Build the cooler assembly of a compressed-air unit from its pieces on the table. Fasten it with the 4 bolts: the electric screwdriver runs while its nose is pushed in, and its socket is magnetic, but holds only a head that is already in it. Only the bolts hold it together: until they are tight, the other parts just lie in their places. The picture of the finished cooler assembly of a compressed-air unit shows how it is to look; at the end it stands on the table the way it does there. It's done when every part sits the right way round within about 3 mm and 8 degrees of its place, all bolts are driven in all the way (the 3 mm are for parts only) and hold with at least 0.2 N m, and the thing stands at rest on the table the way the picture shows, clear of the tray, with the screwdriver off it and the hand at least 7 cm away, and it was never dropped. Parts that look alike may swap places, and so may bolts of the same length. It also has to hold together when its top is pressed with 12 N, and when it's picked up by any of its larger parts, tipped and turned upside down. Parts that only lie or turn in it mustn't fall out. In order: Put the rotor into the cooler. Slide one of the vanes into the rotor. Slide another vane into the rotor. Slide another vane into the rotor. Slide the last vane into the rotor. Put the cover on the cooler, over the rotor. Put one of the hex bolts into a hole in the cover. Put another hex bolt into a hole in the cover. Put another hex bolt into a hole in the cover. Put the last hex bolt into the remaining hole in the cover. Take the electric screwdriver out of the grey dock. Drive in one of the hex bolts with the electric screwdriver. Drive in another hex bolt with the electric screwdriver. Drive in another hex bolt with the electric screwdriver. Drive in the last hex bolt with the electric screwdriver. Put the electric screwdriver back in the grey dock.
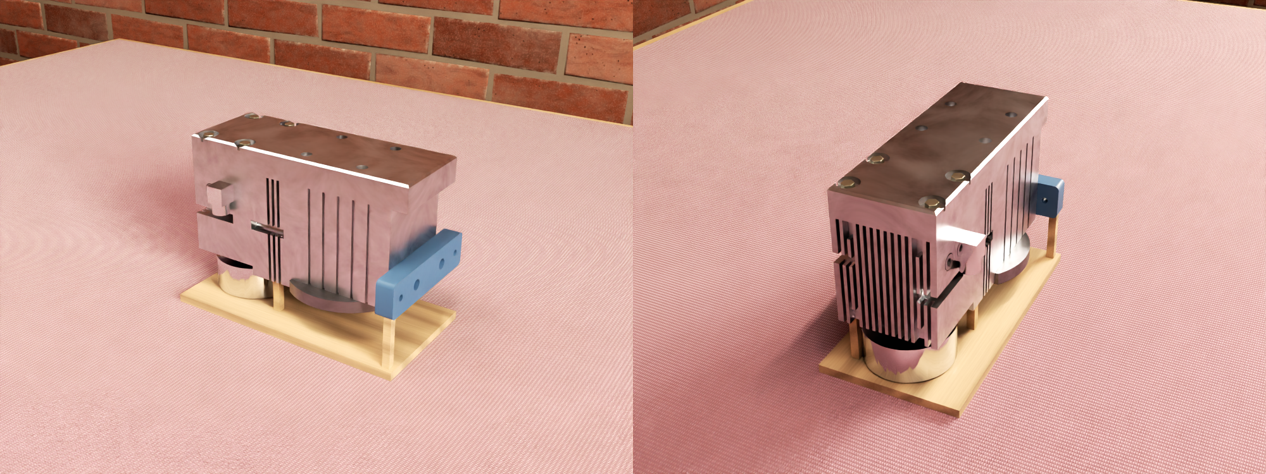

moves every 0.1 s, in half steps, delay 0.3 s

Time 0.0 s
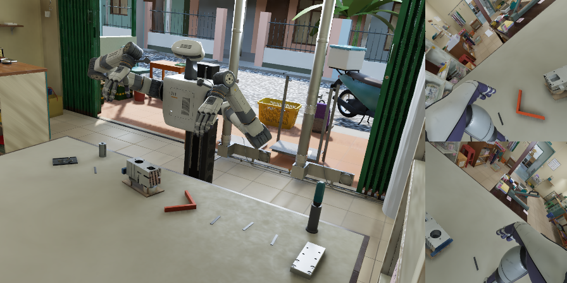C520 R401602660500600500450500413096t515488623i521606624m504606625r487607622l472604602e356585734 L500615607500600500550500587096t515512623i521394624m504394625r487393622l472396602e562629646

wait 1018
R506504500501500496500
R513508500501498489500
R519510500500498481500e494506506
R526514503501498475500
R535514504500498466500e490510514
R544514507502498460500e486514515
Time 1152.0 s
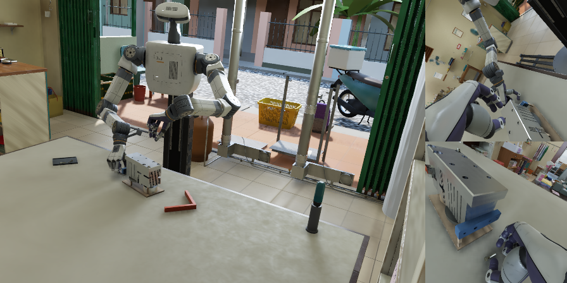C520 R409691647527596494475500403013t518528606i518567608m506544574r490540566l479539559e363643747 L447635630465594493562517423016t515469624i524438626m506437625r490460566l479461559e526605674

hold
hold
hold
hold
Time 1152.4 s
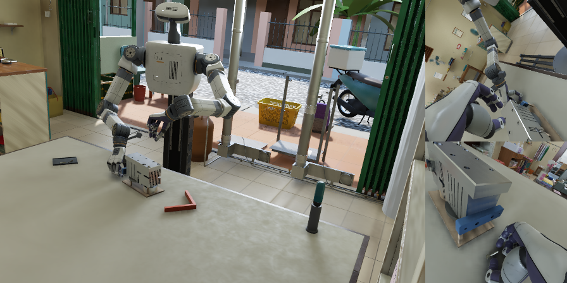C520 R409694647527596493475500403013t518528606i518567608m506544574r490540566l479539559e363643748 L447635630465593493562517423016t515469624i524438626m506437625r490460566l479461559e526605674

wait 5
R500502500
hold
R500504500
R500504500
R500506500
Ri499500500
hold
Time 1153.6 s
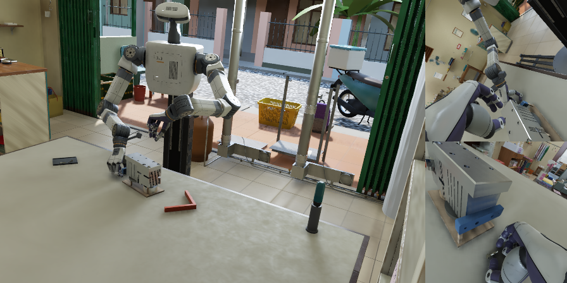C520 R409694647527596493475500403013t518527606i518567608m506544574r490540566l479539559e363643748 L447635630465593493562517423016t515469624i524438626m506437625r490460566l479461559e526605674

Rt500503500i500497500
Rt500502499i500498499r500500499
R500504500t500505499i501496499m500500497r500500497l500500498
Rt500505499i501496499l501500497
Rm500500497r500500497
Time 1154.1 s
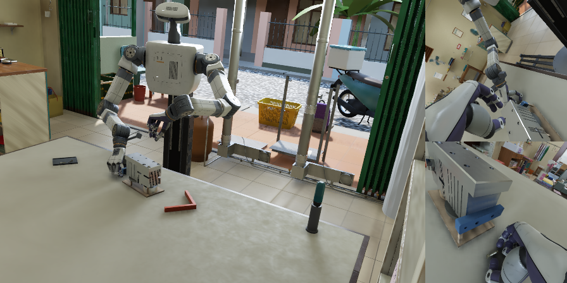C520 R409695647527596493475500403012t517528606i517566608m506544574r490540566l479539559e364643748 L447635630465593493562517423016t515469624i524438626m506437625r490460566l479461559e526605674

R500504500i500497499m500500497r500500497l501501497
Rt500503500m500500497
Ri500498500m500500497r500500497l500500498
R499504498t500503500i500498500m500500497r499500497l500500498
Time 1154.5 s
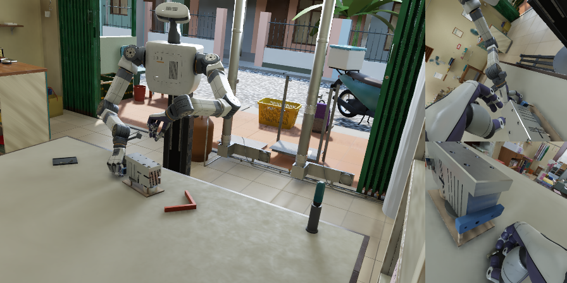C520 R409695647527596493475500403006t518532605i518562607m506544571r491540563l479539557e364643748 L447635630465593493562517423016t515469624i524438626m506437625r490460566l479461559e526605674

Rt500503500i500498500m500500497l500500498
Ri500498500m500500497r500501497l500500498
Rt500503500i500498500m500500497l500501498
Ri500498500m500501498
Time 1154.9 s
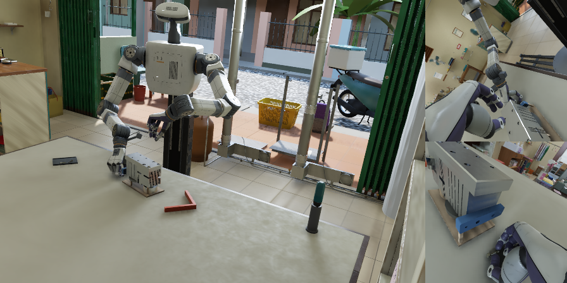C520 R409695647527596493475500403002t518535605i518559606m506544567r490540559l479540554e364643748 L447635631465593493562517423016t515469624i524438626m506437625r490460566l479461559e526605674

Rt500503500i500498500r499501499
Ri500498500m500501499l500501499
Rt500502500r500502499
Rt500502500i500498500
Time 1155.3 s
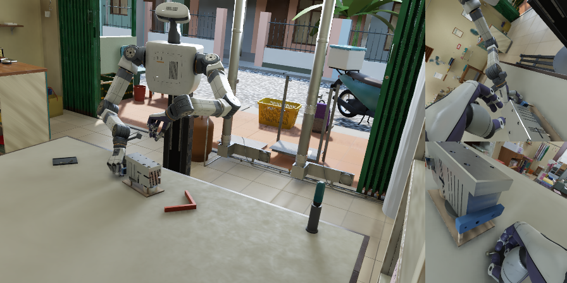C520 R409695647527596493475500403000t518537605i519557606m506544563r490541557l479541551e364643748 L447635630465593493562517423016t515469624i524438626m506437625r490460566l479461559e526605674

hold
Rt500502500i500498500
hold
Rt499502500i500498500
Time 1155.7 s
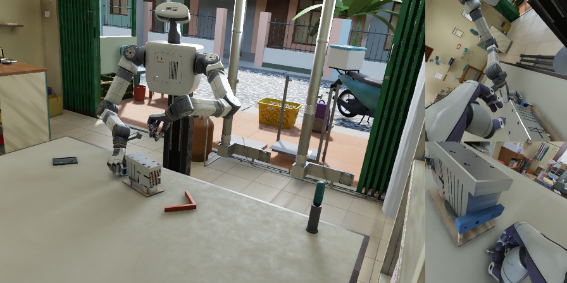C520 R409695647527596493475500403000t518539605i519555606m506545562r490543556l478542551e364643748 L447635630465593493562517423016t515469624i524438626m506437625r490460566l479461559e526605674

hold
Rt500503499e583542537
Ri500497499
hold
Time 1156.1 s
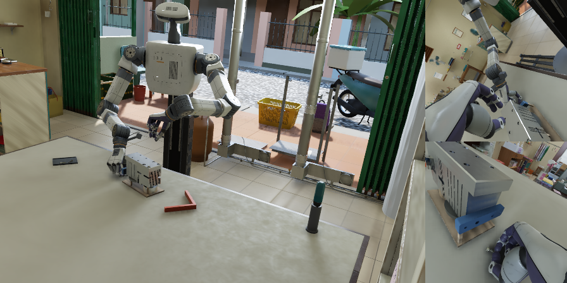C520 R409695647527596493475500403000t518540605i519555606m506545562r490543556l478542551e364643748 L447635630465593493562517423016t515469624i524438626m506437625r490460566l479461559e526605674

hold
hold
hold
hold
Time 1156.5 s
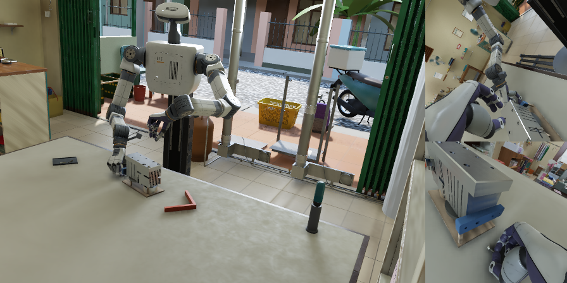C520 R409695647527596493475500403000t518540605i519555607m506545562r490543556l478542551e374649752 L448635630465593493562518423016t515469624i524438626m506437625r490460566l479461559e526605674

hold
hold
hold
hold
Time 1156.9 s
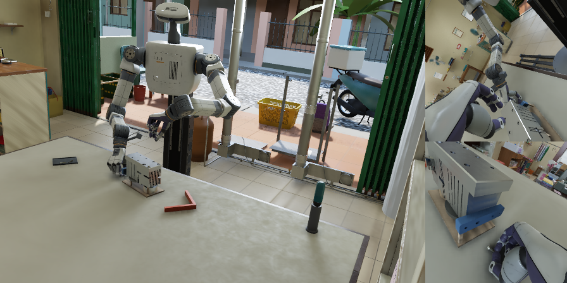C520 R409695647527596493475500403000t518540605i519555607m506545562r490543556l478542551e374649752 L447635630465593493562517423016t515469624i524438626m506437625r490460566l479461559e526605674

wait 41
Rt501502500
hold
hold
hold
hold
hold
hold
hold
hold
hold
hold
Rt500502499
hold
hold
hold
hold
hold
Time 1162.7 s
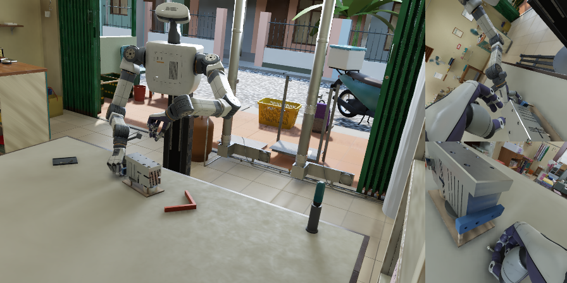C520 R409695647527596493475500403000t518540605i519555607m506545562r490543556l478542551e374649752 L447635630465593493562517423016t515469624i524438626m506437625r490460566l479461559e526605674

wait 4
Rt500501500i500499500
Rt500499500i500501500
Rt500497500i500503500
Rt500496500i499504500
hold
Rt500497501
Rt500497501i500503501
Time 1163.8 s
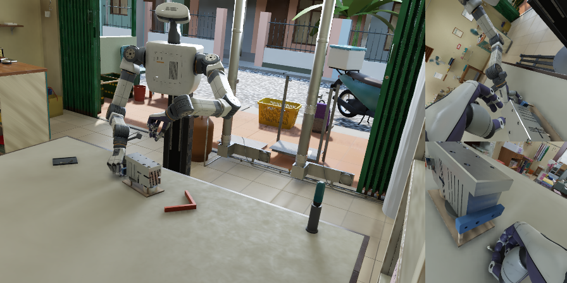C520 R409695647527596493475500403000t519540604i519555606m506545562r490543556l478542551e374649752 L447635630465593493562517423016t515469624i524438626m506437625r490460566l479461559e526605674

hold
Ri499503502
R498502501t499497502
hold
R496502501
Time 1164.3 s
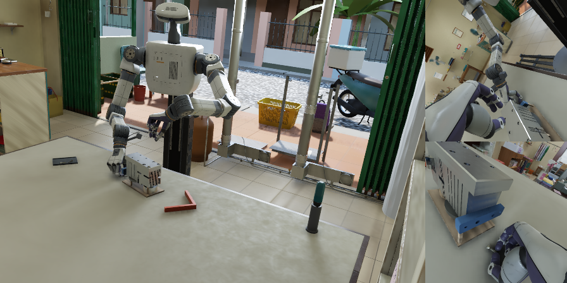C520 R409695647527596493475500403001t519536605i518558606m506545562r490543556l478542551e374649752 L447635630465593493562517423016t515469624i524438626m506437625r490460566l479461559e526605674

hold
R496504499t499499502i500500502m500498512r500497510l501497508
Rt499501500i500499500m500498511
Rt499504499i500497499m500499506r500499505l500499505
Rt500506497i501495497m500500497r500501498l500501498
Ri501496498m500500497r500500497
R500502500m500500497r500500497
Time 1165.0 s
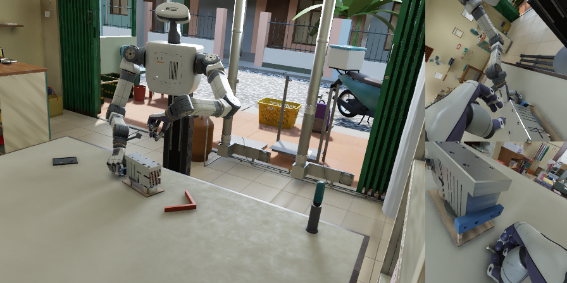C520 R409695647527596493475500403000t518536606i518558607m506543572r490540565l479539558e374649752 L447635631465593493562517423016t515469624i524438626m506437625r490460566l479461559e526605674

Rt500502500i500498500m500500497r499500497l500501498
R500502500m500500497l500501498
Rt500503500i500497500m500500497r500501497l500501498
R500504500m500500497l500501498
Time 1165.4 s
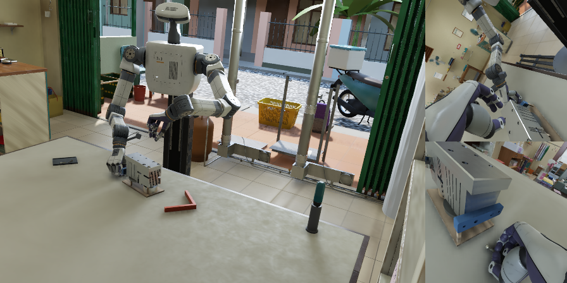C520 R409695647527596494475500403000t519540604i519555605m506543569r491540561l479540555e374649752 L447635630465593493562517423016t515469624i524438626m506437625r490460566l479461559e526605674

Rt500504499i501497499m500501498r500501498l500501498
Ri501496498m500501498r500501498
Rm500501499
Rm500501499r500501499
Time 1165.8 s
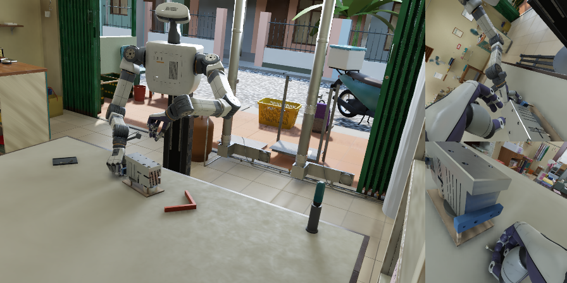C520 R409695647527596493475500403000t518540605i519555606m507543565r490541558l478541552e374649752 L447635630465593493562517423016t515469624i524438626m506437625r490460566l479461559e526605674

R500504500500500500500
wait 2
Re570518518
hold
Rt500504498
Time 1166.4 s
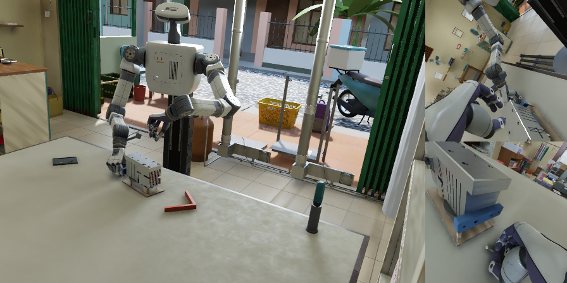C520 R409695647527596493475500403000t518540605i519555606m507545563r490543556l478542551e374649753 L447635630465593493562517423016t515469624i524438626m506437625r490460566l479461559e526605674

hold
hold
hold
hold
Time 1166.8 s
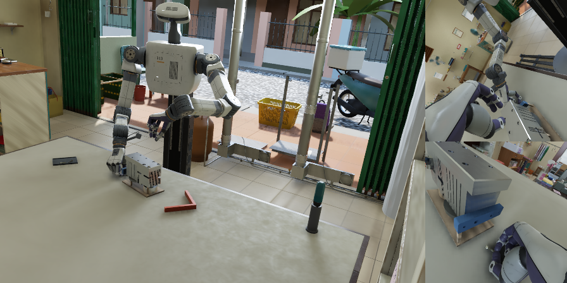C520 R409695647527596493475500403000t518541605i519555606m507545563r490543556l478542551e382651755 L448635630465593493562518423016t515469624i524438626m506437625r490460566l479461559e526605674

hold
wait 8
Ri500496499
R500502500t500503499i500497499 L498500499
R500496500t500502499e487498498 L494498500
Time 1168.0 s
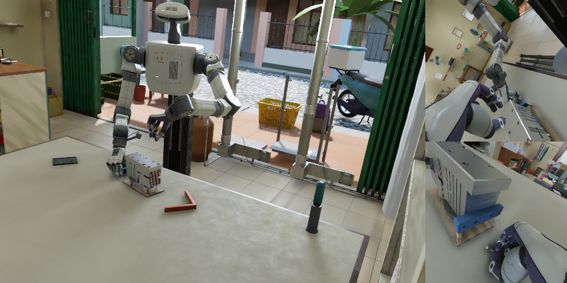C520 R409695647527596493475500403000t518541605i519555606m507545563r490543556l478542551e382651755 L447635630465593493562517423016t515469624i524438626m506437625r490460566l479461559e526605674

R500484500499500498500i500498499e469494495 L484494503
R499468498498498494500t500502499m500500501e455488491 L473490508
R499450496500496485500r500500501l500499501e445484485 L464484511
R499436496500494479500 L460480512
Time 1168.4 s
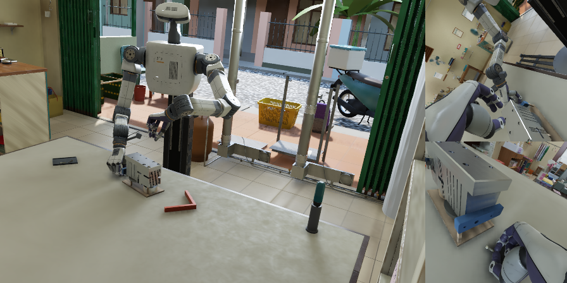C520 R409694647527596493475500403000t518541605i519555607m507545563r490543556l478542551e382651755 L447635630465593493562518424016t515469624i524438626m506437625r490460566l479461559e526605674

R498422494499490471500t500502500m500500501 L459480510
R500416494500488465500m500500502r500500501l501500501 L460482512
R500414494499488463500 L460482512
R501418496499488463500 L460482512e478488490
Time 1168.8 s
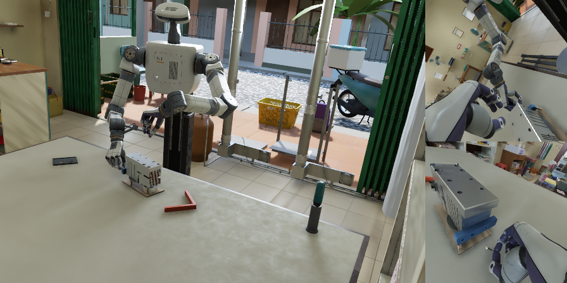C520 R409681646540591494479503402000t518541605i519555607m507545564r490542557l478541552e370648752 L438631633465594493562517423016t515469624i524438626m506437625r490460566l479461559e521605672

R500422494498488461500 L461484510
R501434491498488461500 L465488509
R505452488498488461500 L470496505
R510466484498488461500r500500501 L478504503
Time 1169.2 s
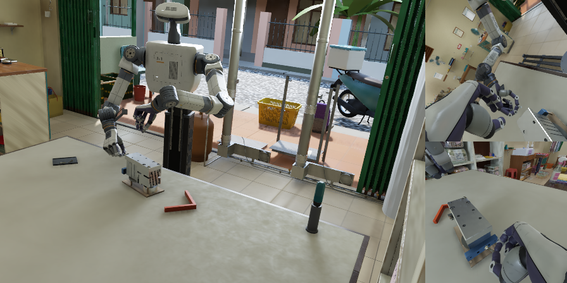C520 R411664645563578498489506401000t518541606i519555607m507545565r490542558l479541553e365645749 L430627635465594493562517423016t515469624i524438626m506437625r490460566l479461559e516603670

R511478482499488463500 L485514500
R511482482499488463500 L489520499
R512488484498488461500 L491524499
R514490483498488461500e519494473 L491524499
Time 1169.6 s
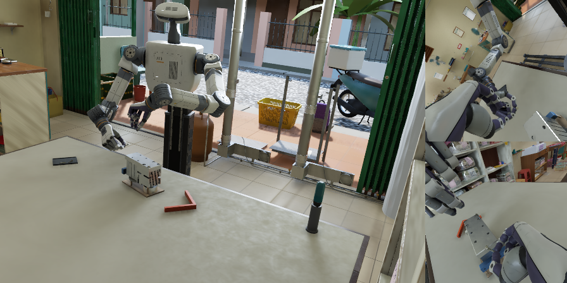C520 R413656643580560502498507400000t518541606i519555607m507545565r490542558l479541553e364643747 L425627636465594493562517423016t515469624i524438626m506437625r490460566l479461559e513603670

R515488481499488463500e505488469 L492520500
R515488481499488463500e498482465 L494518500
R511490482500490465500t501501499 L496514499
R512492484499492469500 L498510499
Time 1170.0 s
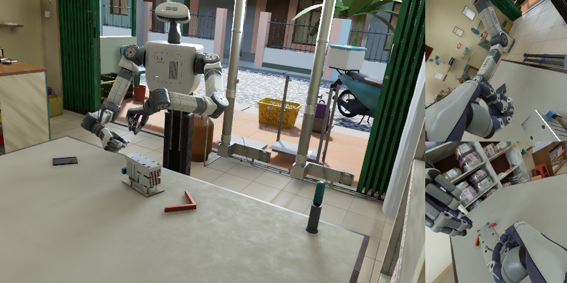C520 R416652640593537510509505400000t518541606i519555607m507545565r490542559l479541553e368643742 L423632636465594493562517423016t515469624i524438626m506437625r490460566l479461559e511604670

R511492488499494477500
R508494493499494484500
R503498497
hold
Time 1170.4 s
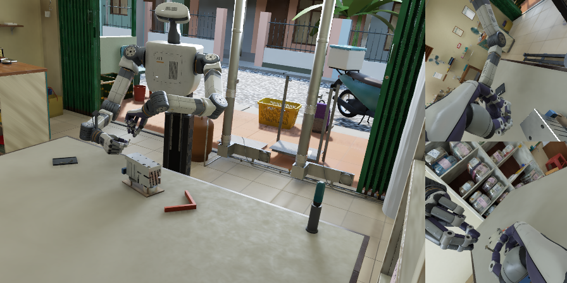C520 R419649636598514516516501401000t519541605i519555607m507545565r490542559l479541553e371640735 L422635636465594493562518423016t515469624i524438626m506437625r490460566l479461559e510606671

hold
hold
L500500500
R500500500
hold
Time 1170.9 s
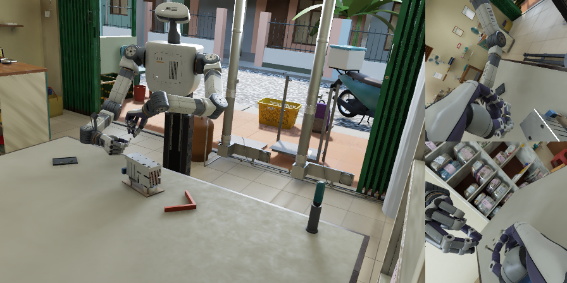C520 R419648636598509518518500402000t519541605i519555607m507545565r490542559l479541553e373639732 L422635636465594493562517423016t515469624i524438626m506437625r490460566l479461559e510606671

hold
hold
hold
Rt500502499
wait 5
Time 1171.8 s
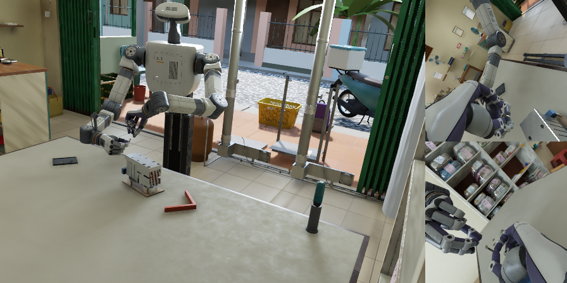C520 R419648636598509518518500402000t519541605i519555607m507545565r490542559l479541553e373639732 L422635636465594493562517423016t515469624i524438626m506437625r490460566l479461559e510606671

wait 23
L500506500502500499500
L498512499502502501500
L495518497505502503500
Rt499502499 L494524495507500502500
L493524496
L491522499502500501500
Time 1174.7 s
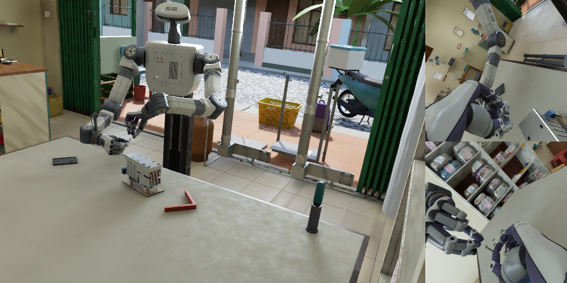C520 R419648636598509518518500402000t518541605i519555607m507545565r490542559l479541553e373639732 L422636636465593495561519423016t515469624i524438626m506437625r490460566l479461559e510606671

L493516498
L496512499
L498506499
hold
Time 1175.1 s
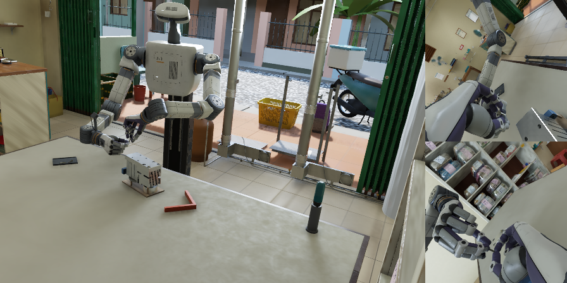C520 R419648636598509518518500402000t518541605i519555607m507545565r490542559l479541553e373639732 L420641635464593498561522424016t515469624i524438626m506437625r490460566l479461559e506608672

hold
L500500500t500496500i500504500m500503500
Lt500494500i500506500m500505500
Li500506500m500505500
Lt500499500i500502500m500501500
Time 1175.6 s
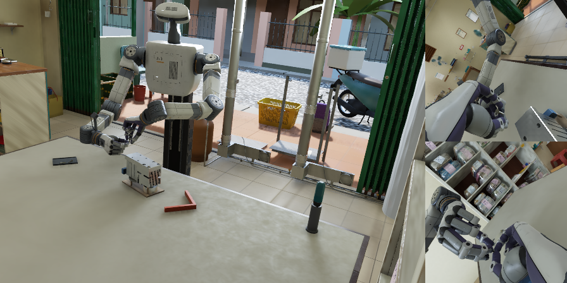C520 R419648636598509518518500402000t518541605i519555607m507545565r490542559l479541553e373639732 L420642635464593498561522424016t515469624i524438626m506437625r490460566l479461559e506608672

Rt501501499 Lt500499500i500501500m500501500r500500499
Lt500499500i500501500l500500499
Lr500500498
Lt500498500m500501500
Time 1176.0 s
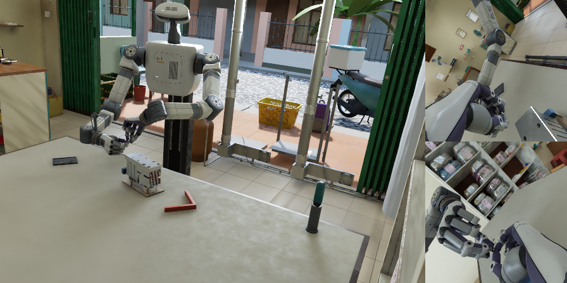C520 R419648636598509518518500402000t518541605i519555607m507545565r490542559l479541553e373639732 L420642635464593498561522424006t515464624i524444626m506442625r490460566l479461559e506608672

Lt500499500m500502500r500500501l500500501
Rt500502500
hold
hold
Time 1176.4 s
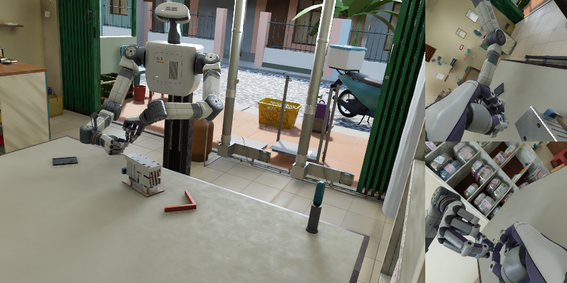C520 R419648636598509518518500402000t518540605i519555607m507545565r490542559l479541553e373639732 L420642635464593498561522424004t515462624i524444626m506443625r490460564l479461558e506608672

hold
hold
hold
hold
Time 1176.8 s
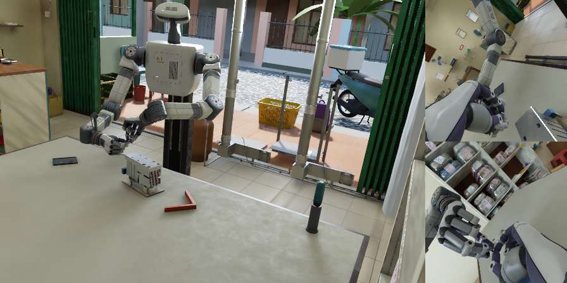C520 R419648636598509518518500402000t518541606i519555607m507545565r490542559l479541553e373639732 L420642635464593498561522424002t515462624i524445626m506444625r490460566l478461560e506608672

hold
hold
hold
hold
hold
hold
hold
hold
hold
hold
hold
hold
hold
hold
hold
hold
hold
hold
Rt500502499
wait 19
Ri500498499
hold
hold
hold
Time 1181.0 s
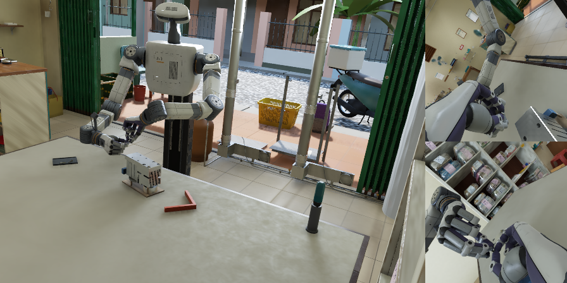C520 R419648636598509518518500402000t518541606i519555607m507545565r490542559l479541553e373639732 L420642635464593498561522424002t515462624i524445626m506444625r490460566l478461560e506608672

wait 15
Rt500501500i500499500
Rt500499500i500501500
Rt500497500i500503500
Rt500495500i499505500
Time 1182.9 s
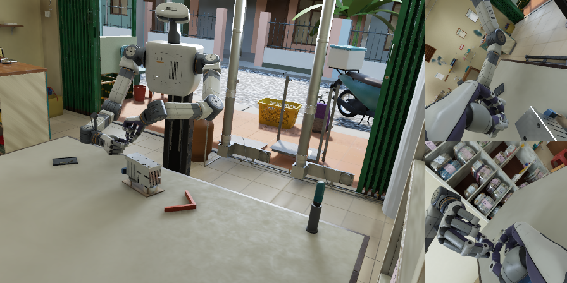C520 R419648636598509518518500402000t518541606i519555607m507545565r490542559l479541553e373639732 L420642635464593498561522424002t515462624i524445626m506444625r490460566l478461560e506608672

Rt500492500i499506500m500499503r500500502l500499502
Rm500499505r500500503l500499504
Rm500500506r499500503
Ri500501501m500500505l500500503
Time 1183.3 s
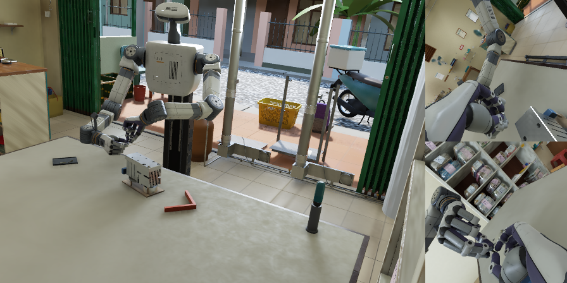C520 R419648636598509518518500402000t518537606i518559607m507545566r490542559l479541553e373639732 L420642635464593498561522424002t515462624i524445626m506445625r490460566l478461560e506608672

R498500499m500500502r500500502
R493498498m500500502r500500502l500500502
R479496498
R463496497r500499501
